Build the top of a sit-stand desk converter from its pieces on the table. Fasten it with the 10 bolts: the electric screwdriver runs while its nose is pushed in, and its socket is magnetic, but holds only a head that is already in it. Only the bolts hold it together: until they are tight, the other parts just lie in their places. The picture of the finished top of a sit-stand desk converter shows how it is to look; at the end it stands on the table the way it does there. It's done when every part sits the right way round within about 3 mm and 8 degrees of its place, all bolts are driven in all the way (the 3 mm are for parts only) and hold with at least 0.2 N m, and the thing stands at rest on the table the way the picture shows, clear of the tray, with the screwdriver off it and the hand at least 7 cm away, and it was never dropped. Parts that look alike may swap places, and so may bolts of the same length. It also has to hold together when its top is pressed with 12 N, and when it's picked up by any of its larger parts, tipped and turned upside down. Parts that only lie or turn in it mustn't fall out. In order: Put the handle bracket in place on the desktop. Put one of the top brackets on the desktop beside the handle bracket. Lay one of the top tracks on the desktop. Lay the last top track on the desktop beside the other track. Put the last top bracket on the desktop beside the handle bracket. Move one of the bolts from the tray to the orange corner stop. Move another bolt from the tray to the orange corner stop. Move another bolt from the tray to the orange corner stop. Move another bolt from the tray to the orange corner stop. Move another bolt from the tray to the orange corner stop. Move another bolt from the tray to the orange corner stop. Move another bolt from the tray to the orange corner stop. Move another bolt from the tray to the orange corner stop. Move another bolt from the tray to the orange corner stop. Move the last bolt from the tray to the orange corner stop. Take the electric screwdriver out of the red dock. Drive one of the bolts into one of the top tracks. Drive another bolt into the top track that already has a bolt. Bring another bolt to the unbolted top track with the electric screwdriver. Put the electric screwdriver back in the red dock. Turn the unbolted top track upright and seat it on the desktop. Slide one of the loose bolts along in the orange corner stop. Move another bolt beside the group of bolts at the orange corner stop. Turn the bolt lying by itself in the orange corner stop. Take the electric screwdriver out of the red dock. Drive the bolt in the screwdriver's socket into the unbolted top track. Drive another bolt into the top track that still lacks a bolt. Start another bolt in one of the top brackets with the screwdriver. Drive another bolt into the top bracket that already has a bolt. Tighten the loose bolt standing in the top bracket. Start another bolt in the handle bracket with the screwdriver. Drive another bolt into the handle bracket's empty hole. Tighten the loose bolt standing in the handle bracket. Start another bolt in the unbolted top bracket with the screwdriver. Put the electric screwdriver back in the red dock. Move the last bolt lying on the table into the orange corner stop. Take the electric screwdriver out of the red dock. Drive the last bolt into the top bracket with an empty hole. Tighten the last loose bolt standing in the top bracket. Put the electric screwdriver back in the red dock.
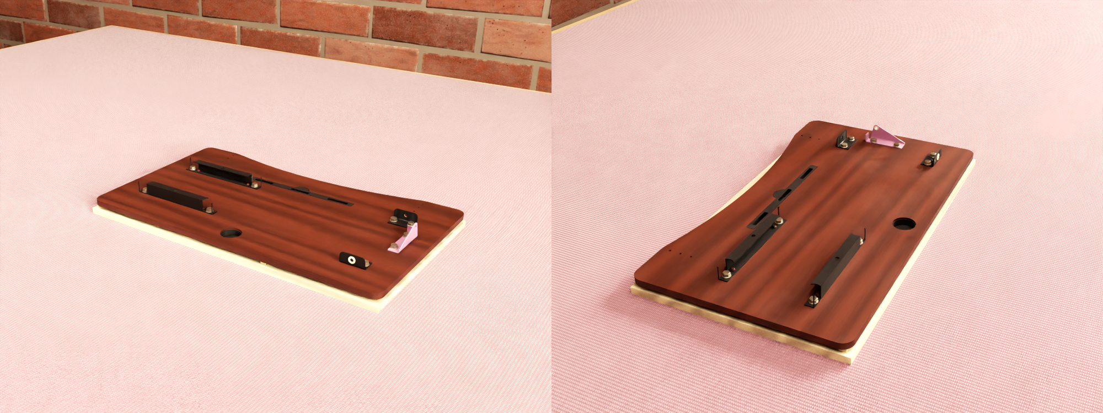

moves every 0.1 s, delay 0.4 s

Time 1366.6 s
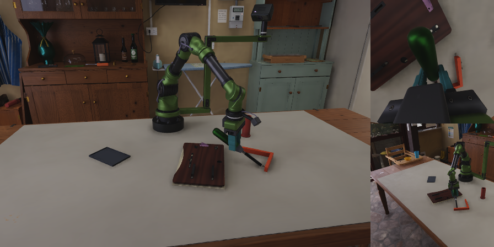C521 R549614473508599512554486583033e505517519

R501498502488496507500
R501499502489496507500
R501500501492497505500
R501501500496498502500
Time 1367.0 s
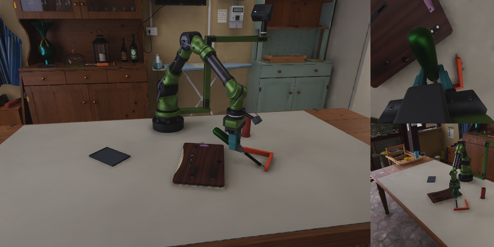C521 R549614474503600506553494585033e507516521

R500501499
R500501500500500501500
hold
hold
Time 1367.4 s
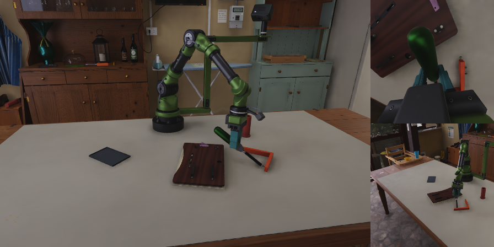C521 R550614474495599491548510587033e511514528

Re508502505
hold
hold
hold
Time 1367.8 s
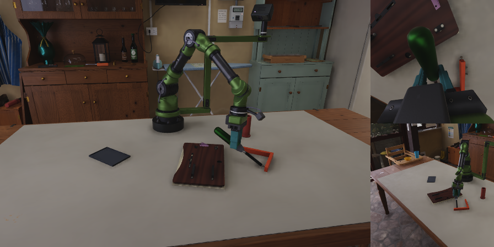C521 R550614474495599490548511587033e511513528

hold
hold
hold
hold
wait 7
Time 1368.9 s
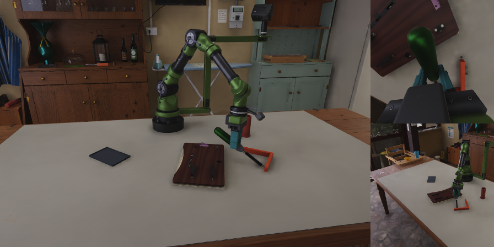C521 R550614474495599490548511587033e512514530

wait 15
R500499500502501501500
R500497500503502500500
R499497501506503498500
R500498501508505495500
R500499501510507493500
R500498501512508493500
R501498501512508493500
R501499501512508492500
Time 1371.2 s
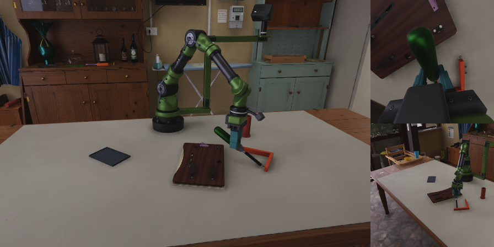C521 R550614474496600495550506586033e512514528

R500498501511507493500
R500498501509506494500
R501500500506504496500
R501501499503502498500
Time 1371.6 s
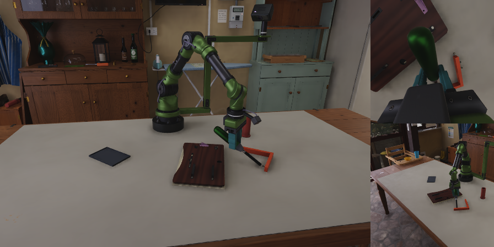C521 R550614475507599512560486579033e508516522

R501501500
hold
hold
hold
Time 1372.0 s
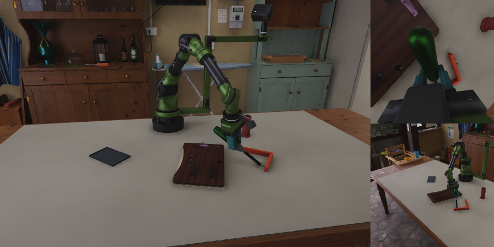C521 R550614475518596523564470570033e505518518

Re510501505
hold
R500500500501500501500
hold
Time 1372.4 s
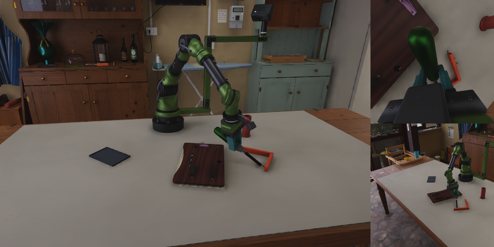C521 R551614475519595524565469570033e505518517

hold
hold
hold
hold
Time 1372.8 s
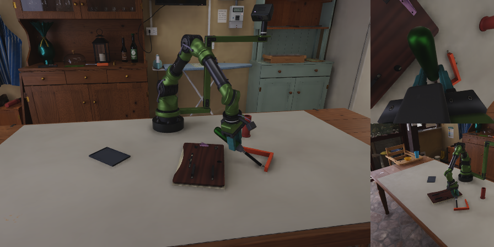C521 R551614475519595525564469570033e508518518

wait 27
R500500500
R501500499
R502500499
R502500499
R503500499500500501500
R502500499
R502500499
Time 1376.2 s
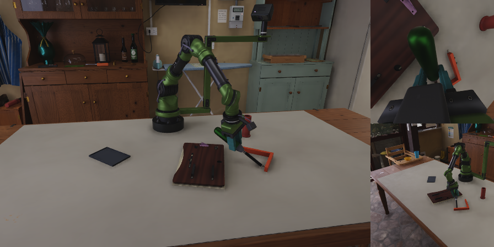C521 R551614475519595524564469570033e508519518

R502500499
R502499500
hold
R500498500
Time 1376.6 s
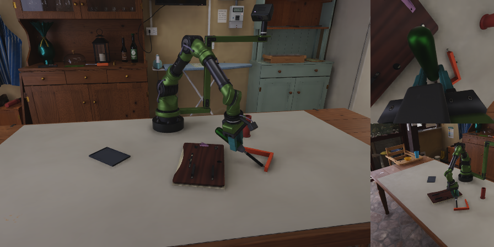C521 R552614474519595524565470570033e508519518

hold
R500498499
hold
R500498500
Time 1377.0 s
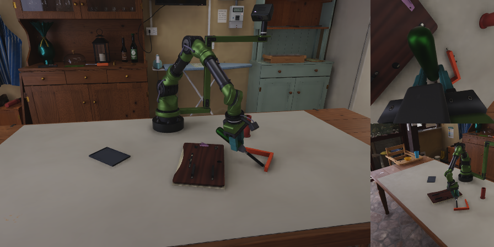C521 R552614474519595524565470570033e509519518

R500498500
hold
hold
R498500501
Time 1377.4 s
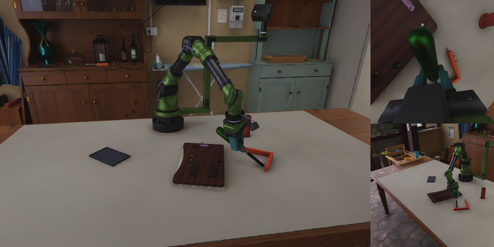C521 R552614474518595524565470570033e509520518

R496501502
R496500502
R496499502
R497499502
hold
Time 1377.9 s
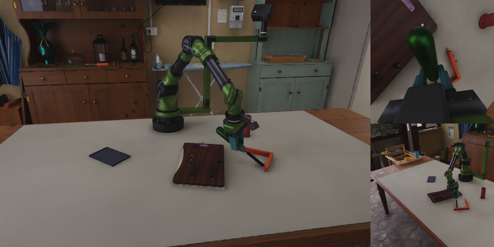C521 R552614474518595524565470570033e509519518

R500499500
hold
Re513501507
hold
